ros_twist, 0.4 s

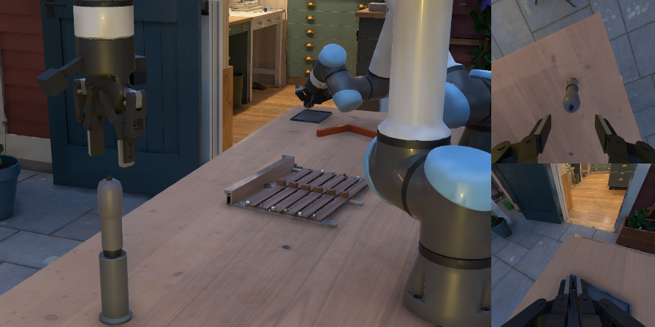R 629 -736 39, 42 -63 -65, -88 -45 -12, 6. L 511 643 256, 0 0 -100, 92 -39 0, 63. Camera 13 1418 513, 35 -89 -29, -93 -37 1

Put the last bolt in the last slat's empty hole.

right_twist: {linear: {x: -0.031, y: 0.093, z: 0.077}, angular: {x: 0.11, y: 0.05, z: -0.06}}
right_gripper: {position: 0.000}
left_twist: {linear: {x: 0.000, y: 0.000, z: 0.000}, angular: {x: 0.00, y: 0.00, z: 0.00}}
left_gripper: {position: 0.063}
